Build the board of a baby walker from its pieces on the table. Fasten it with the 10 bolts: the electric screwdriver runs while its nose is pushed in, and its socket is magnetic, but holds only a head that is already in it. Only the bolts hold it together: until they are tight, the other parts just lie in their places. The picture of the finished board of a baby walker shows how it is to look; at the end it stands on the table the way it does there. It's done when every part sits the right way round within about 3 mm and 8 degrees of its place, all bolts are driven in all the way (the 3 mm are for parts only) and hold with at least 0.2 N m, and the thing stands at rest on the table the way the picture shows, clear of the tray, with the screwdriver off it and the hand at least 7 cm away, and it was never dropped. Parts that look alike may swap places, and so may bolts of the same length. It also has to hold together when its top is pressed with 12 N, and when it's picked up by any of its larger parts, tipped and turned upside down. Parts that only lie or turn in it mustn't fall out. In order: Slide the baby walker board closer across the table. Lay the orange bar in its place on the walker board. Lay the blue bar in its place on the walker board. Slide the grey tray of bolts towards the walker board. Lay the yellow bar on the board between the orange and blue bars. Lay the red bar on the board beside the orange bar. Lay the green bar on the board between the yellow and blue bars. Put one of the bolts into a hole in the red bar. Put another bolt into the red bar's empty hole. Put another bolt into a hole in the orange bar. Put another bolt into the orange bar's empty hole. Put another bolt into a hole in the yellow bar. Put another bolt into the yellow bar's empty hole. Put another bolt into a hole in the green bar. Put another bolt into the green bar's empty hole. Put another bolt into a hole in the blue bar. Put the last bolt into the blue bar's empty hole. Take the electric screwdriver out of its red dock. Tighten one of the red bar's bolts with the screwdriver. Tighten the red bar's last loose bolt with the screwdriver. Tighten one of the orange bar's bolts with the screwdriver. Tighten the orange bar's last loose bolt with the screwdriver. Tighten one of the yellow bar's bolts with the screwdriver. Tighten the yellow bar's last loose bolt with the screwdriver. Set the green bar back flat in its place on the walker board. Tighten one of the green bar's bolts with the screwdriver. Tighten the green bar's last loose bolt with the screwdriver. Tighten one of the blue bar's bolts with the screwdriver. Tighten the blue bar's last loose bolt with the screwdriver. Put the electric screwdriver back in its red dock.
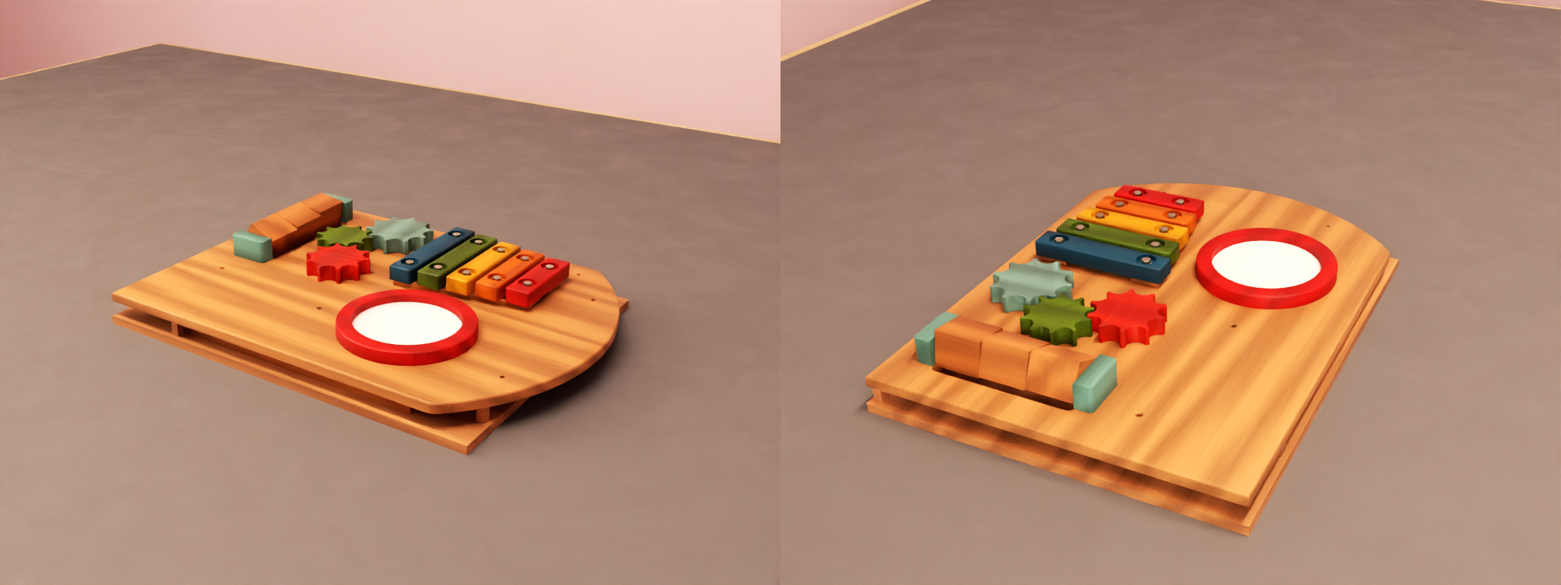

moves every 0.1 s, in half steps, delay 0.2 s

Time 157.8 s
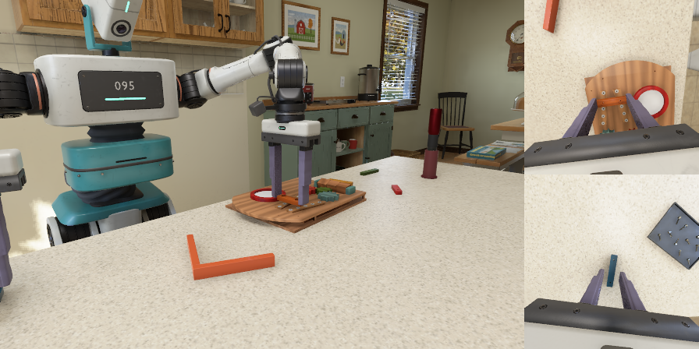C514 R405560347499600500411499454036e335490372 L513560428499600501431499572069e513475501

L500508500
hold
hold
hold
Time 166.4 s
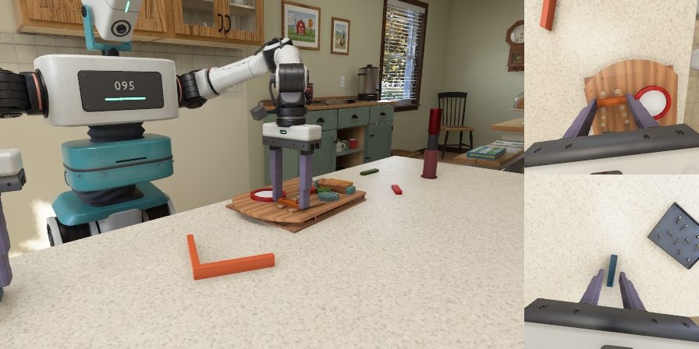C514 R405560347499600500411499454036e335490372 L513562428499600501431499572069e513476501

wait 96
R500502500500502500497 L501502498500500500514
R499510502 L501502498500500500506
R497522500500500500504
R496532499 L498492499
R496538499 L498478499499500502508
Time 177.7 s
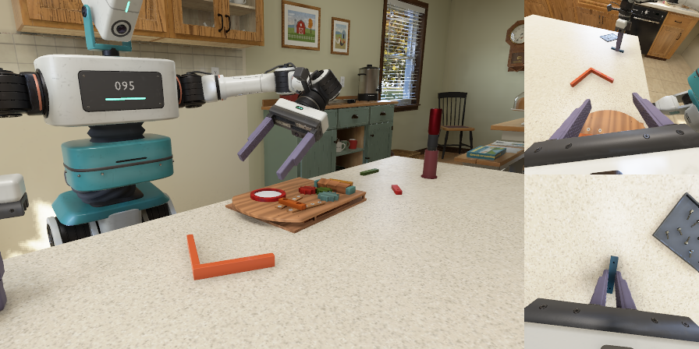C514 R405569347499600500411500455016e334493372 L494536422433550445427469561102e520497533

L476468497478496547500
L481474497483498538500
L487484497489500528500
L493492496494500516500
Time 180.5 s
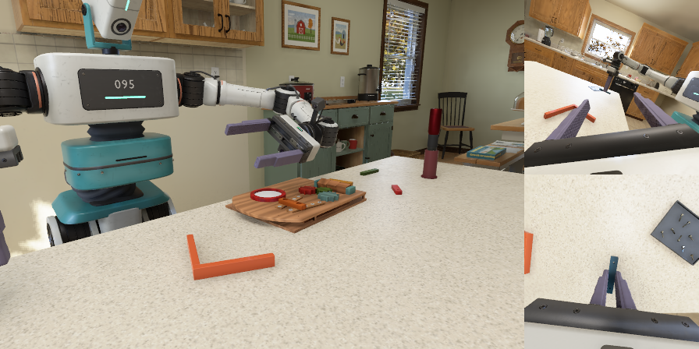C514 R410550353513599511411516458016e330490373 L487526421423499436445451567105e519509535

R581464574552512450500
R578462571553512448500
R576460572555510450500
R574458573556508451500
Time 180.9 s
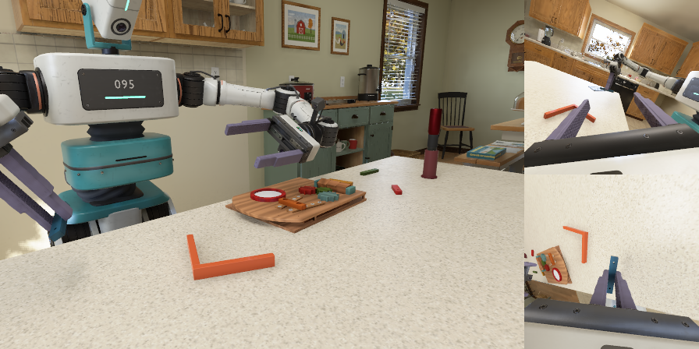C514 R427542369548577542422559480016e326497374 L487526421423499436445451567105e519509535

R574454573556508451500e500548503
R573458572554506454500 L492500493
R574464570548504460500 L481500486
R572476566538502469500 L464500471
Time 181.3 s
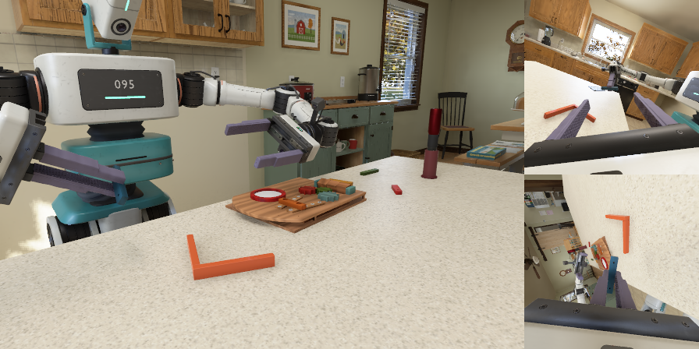C514 R443533385572533561449584515016e326508374 L487526421423499436445451567105e519509535

R569488561526502480500 L446502458e504500469
R562494551515502489500 L442502454
R549496541 L449500458
R533496529501500498500 L464500468
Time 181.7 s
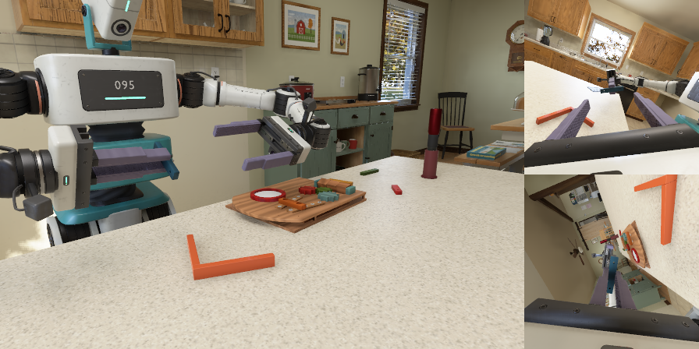C514 R460529400576501565467586538016e336519374 L476527412423499436445451567105e520510529

R518498519 L477502480
R509500508 L489502491
R503500503
hold
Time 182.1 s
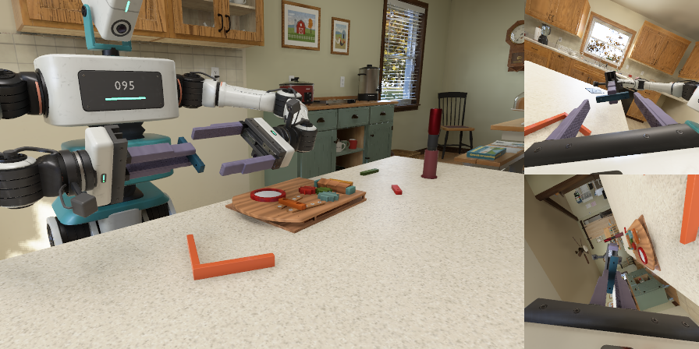C514 R465528405576500565467586539016e340520373 L471527408423499436445451567105e520511524

L500500500
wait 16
L500500500501500498497
L494500498
L488498495500500500505
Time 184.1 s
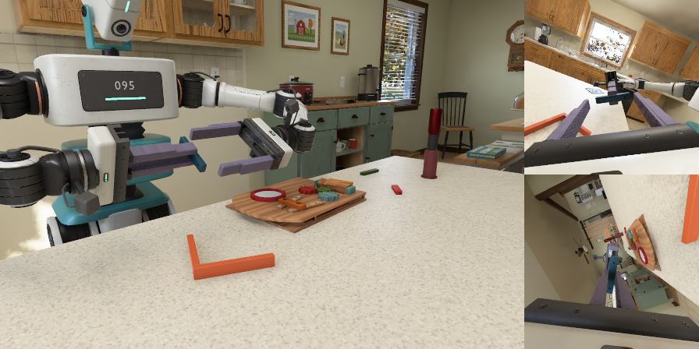C514 R465528405576500565467586538016e340520373 L471527408423499436445451567105e520511524

L482500490
L476500487500500503500
L479500487
L489500491500500500500
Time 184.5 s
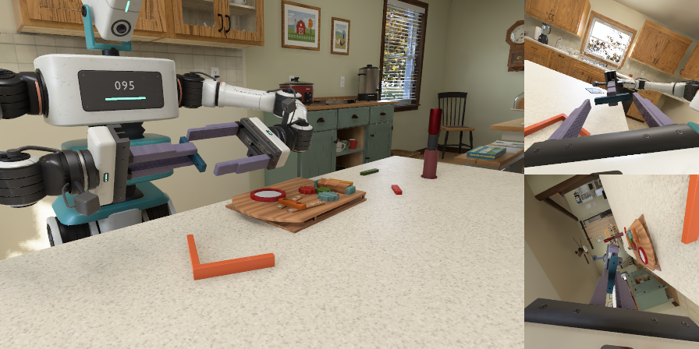C514 R465528405576500565467586538016e340520373 L467527405423499436445450567100e519511523

hold
L500500497
L501500498500500500460
L500500500500500500460
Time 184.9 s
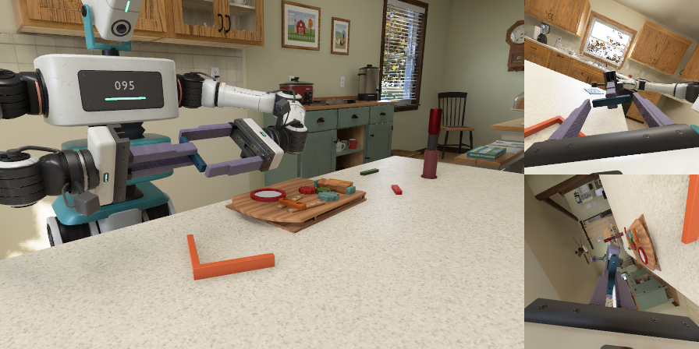C514 R465528405576500565467586538016e340520373 L465527404423499436445450567100e519512521

L500500500500500500460
hold
hold
L500500500500500500490
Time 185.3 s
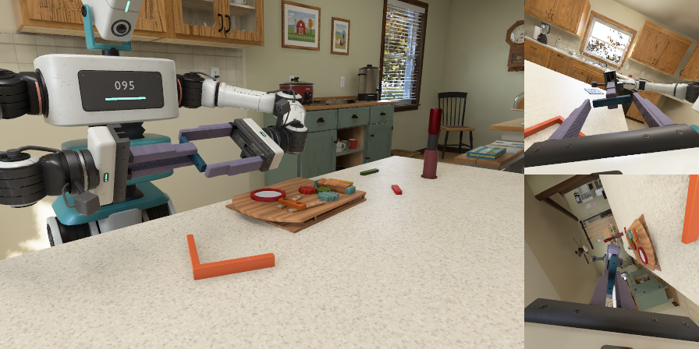C514 R465528405576500565467586538016e340520373 L465527404423499436445450567089e519512521

L500500500500500500490
L500500500500500500490
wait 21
R500500500500500500515
R500500500500500500514
hold
hold
hold
hold
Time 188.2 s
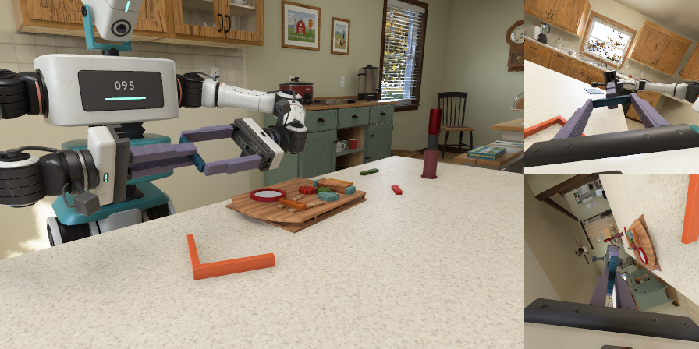C514 R465528405576500565467586538030e340520373 L466527404423499436445450567089e519512521

R498500499 L502500501
R492498493 L509500508
R483498483 L519500514501500498500
R465500467497500500500e473486500 L537506527506500484500
R448504450494500500507 L555516537513502467500
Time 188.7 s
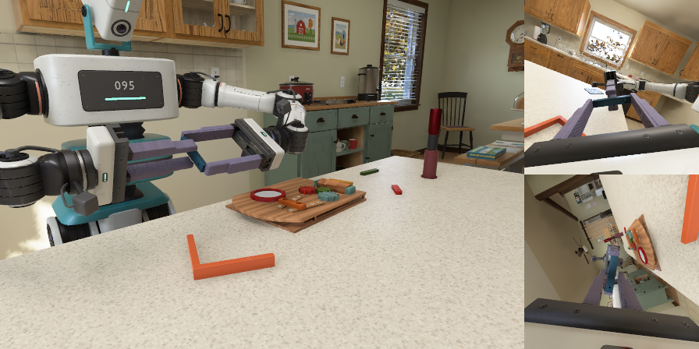C514 R464528404576500565467586538030e338520374 L467527405423500436445450567089e519511523

R435508438485500502500 L565528544522504450500e505424525
R429514430470498503516e455464503 L572540542529506440500
R430520422457496507500 L579544543532510433500e497416500
R436528418450492509513 L588546545534510431500
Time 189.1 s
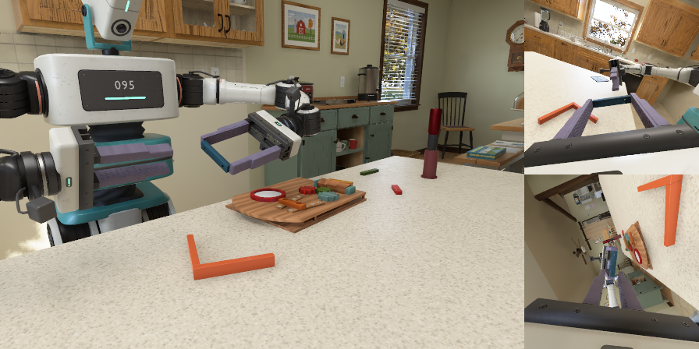C514 R452528392576507564467589531032e329513374 L479531413426528439433460562089e520498529

R439520418445488508500 L590536546534514431500
R438524419444488509509 L590536546537516434500
R438526419445486511500 L588534548540518436500e486434458
R436524418447482512509 L587532552540518436500
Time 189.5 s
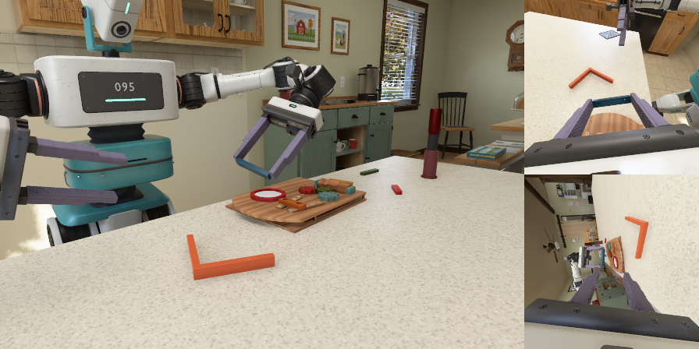C514 R436534372570539559460591488065e326507374 L500541425452579461423484562089e519483525

R435522416448478513500 L586534551539520441500
R433522415449476516510 L581536547539520446500
R435522414450474515500 L560540534531514461500e486476456
R435522414451472516509 L534544519518508476500
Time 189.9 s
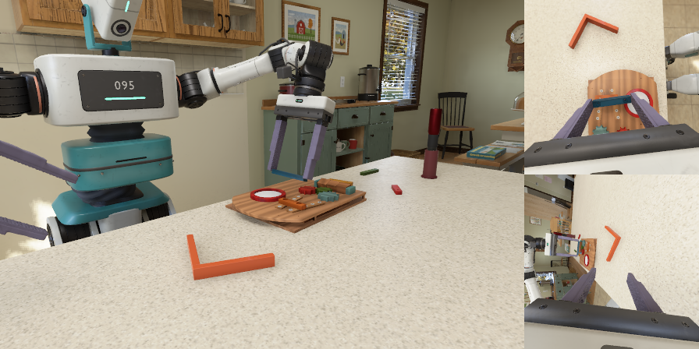C514 R421539353557567548457574448084e328501373 L519549436489599491429498570089e516473516

R433520415454470519500 L515540508509506489500
R432518417456468520509 L505530504
R432518417457466521500 L499514502500500500500
R433520412458464524510
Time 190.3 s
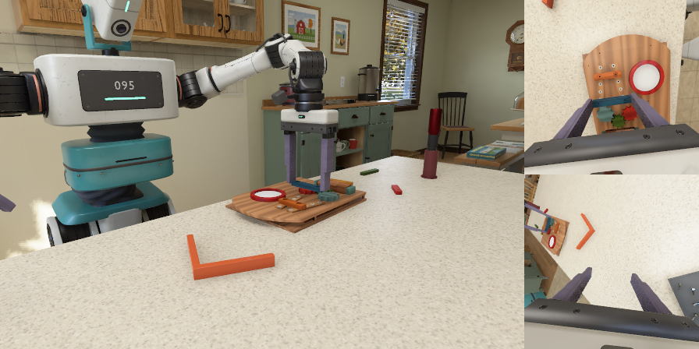C514 R406543334538587532465546418102e334496371 L525557439499600501431499573089e515472511

R435520411461462527500
R438520413465462528507
R439520420468464528500
R444524427472468526500
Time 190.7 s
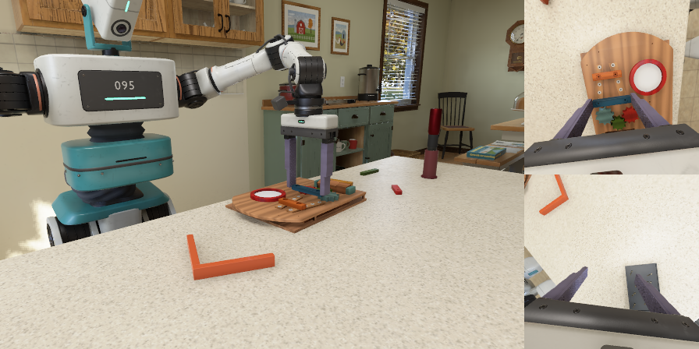C514 R391547315515598513484515402119e343492370 L524557439499600501431499572089e515473511

R463534449480478517500
R484542470489488509500
R495538485
R500526494497498503505
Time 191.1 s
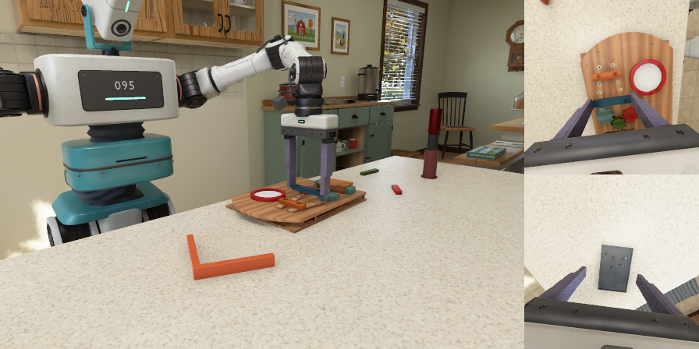C514 R383553305501600501499501400119e346493370 L524557439499600501431499572089e515473511

R501514498
L500500500
R500500500500500500497
R500500500
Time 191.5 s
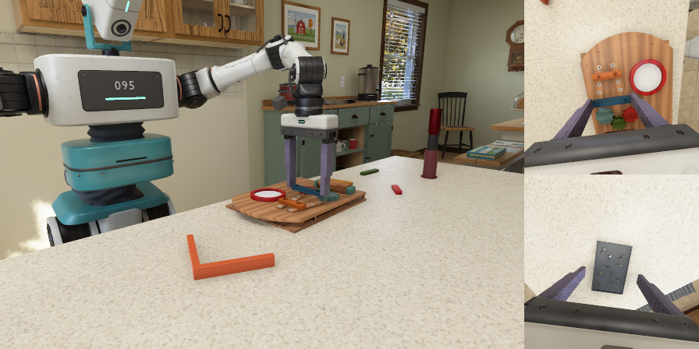C514 R382558303499600499501499400124e347495370 L524557439499600501431499572089e515473511

hold
R502500501500500500507
hold
hold
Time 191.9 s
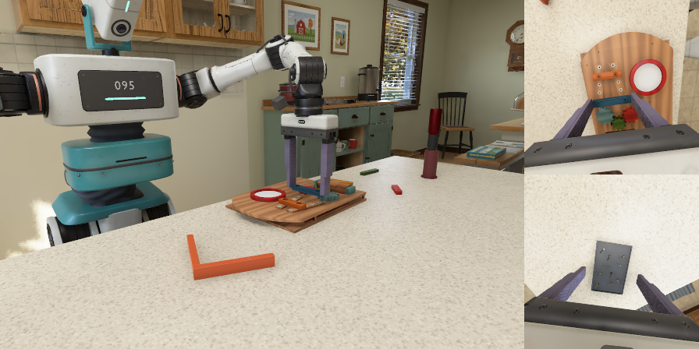C514 R382558303499600499501499400121e347495370 L524557439499600501431499572089e515473511

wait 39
L500502500
L501510498
L501514498e506514500
L500514500
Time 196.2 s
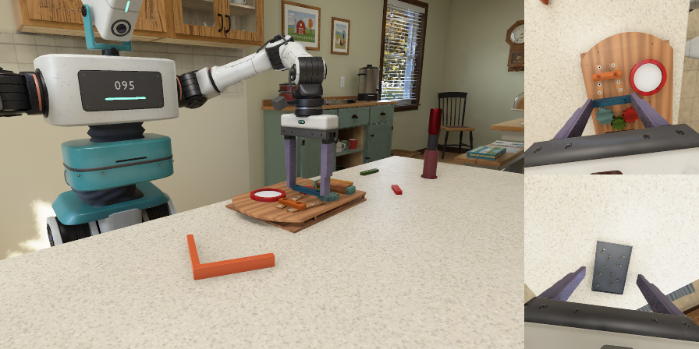C514 R382557303499600499501499400121e347495370 L524559439499600501431499573089e515473511

L499512502e505516504
Re499496502 L500512500
L502508501
L502504501
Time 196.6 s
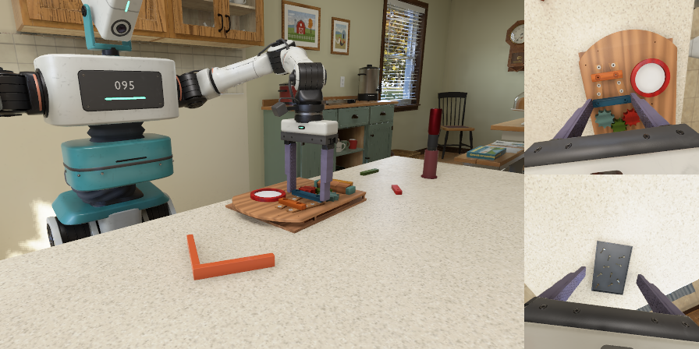C514 R382558303499600499501499400121e346494370 L524561439499600501431499573089e516476511

hold
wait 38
L503502500
hold
hold
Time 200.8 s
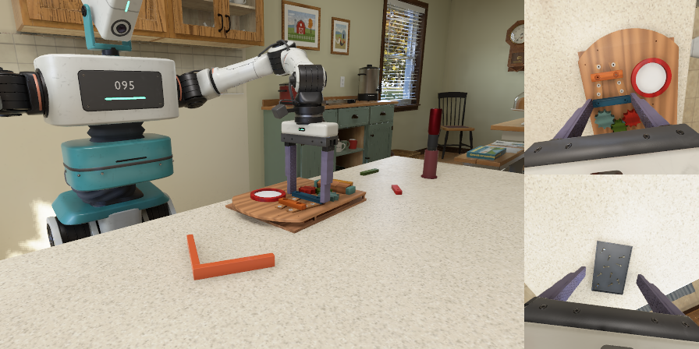C514 R382557303499600499501499400121e346494370 L525562439499600500431499573089e516476511

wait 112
R500500500500500500496 L500502500500500500514
R500508497 L500502500500500500505
R500518497500500500490
R500532500 L500494500
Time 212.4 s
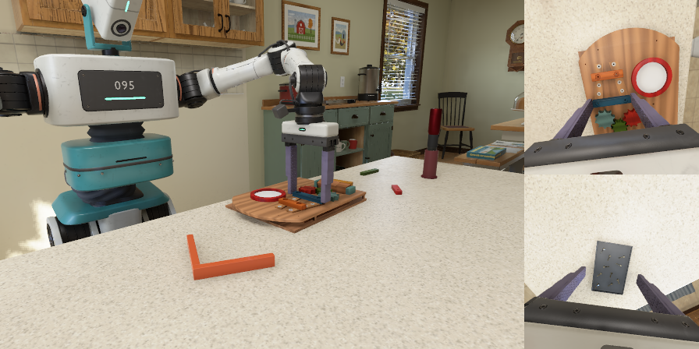C514 R382559303499600499501499400113e347494370 L525562439500600500431500573091e516476512

R499546502 L500482500
R499544502 L497462503498508499500
R500530500501500498460 L492448509498522499500
R500514500500500497460 L486452517495540496500
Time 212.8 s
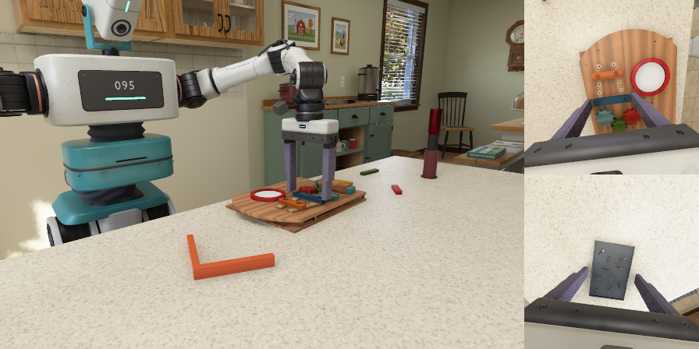C514 R382567303499600499501499400100e346498370 L524556439500600500435500576094e516475513

R500506500500500500460 L479472524494558492500
R499506502502500501460 L475486529495568490500
R500504503500500500460 L472488529496570489500
R499500502500500500470 L472488529496570489500e499498547
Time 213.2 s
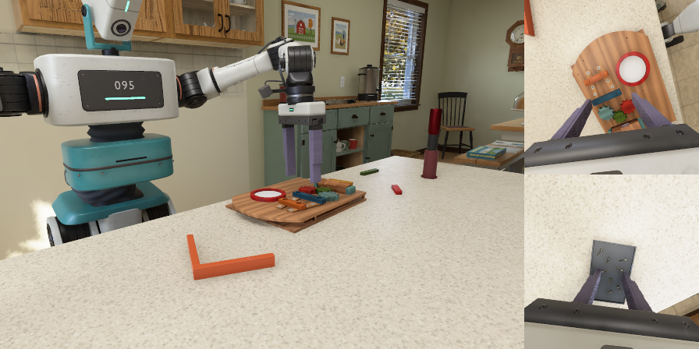C514 R382569303499600499501499400030e347499370 L520550444504600495468506594094e516473522

L473488527498570487500
L473492527499570486500
L472492529500570484500
L473490527500566484500
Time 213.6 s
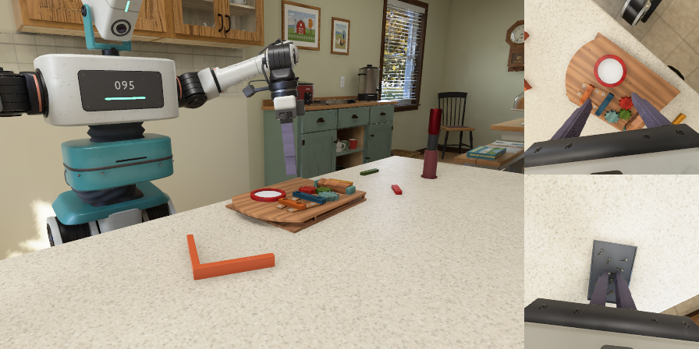C514 R382569303499600499501499400016e346499370 L514548450511599489522509597094e516474533

L475490523500562484500
L476494521502554486500e495502530
L480496520502544489500
L487496515502530491500
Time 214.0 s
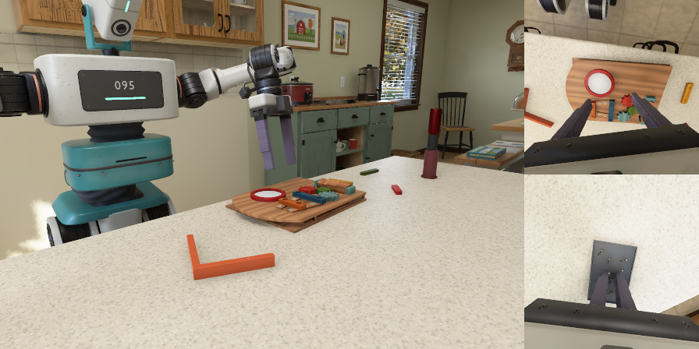C514 R382569303499600499501499400016e346499370 L509546456516597482565503576094e515476541

L493500508502518494500
L497500503501510498500
hold
L499500502500500500500
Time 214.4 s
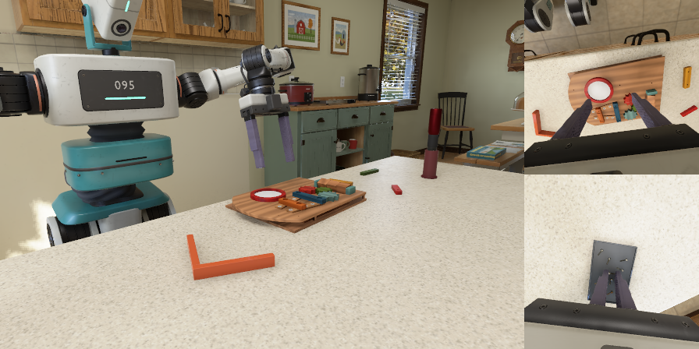C514 R382569303499600499501499400016e346499370 L507546458517597480577499564094e515477544

hold
hold
hold
hold
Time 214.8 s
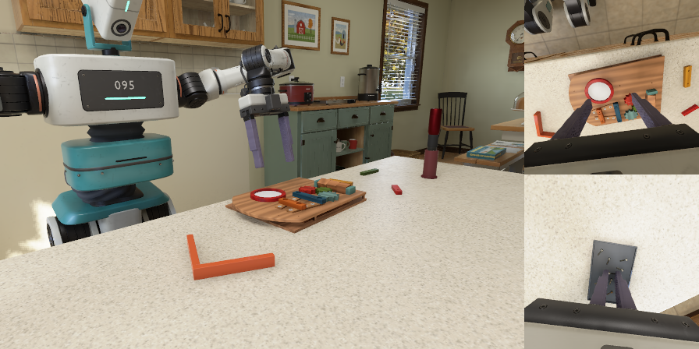C514 R382569303499600499501499400016e346499370 L507546458517597480577499564094e515477544

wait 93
R500500500500500500515
R500500500500500500506
hold
hold
hold
hold
hold
R500496500
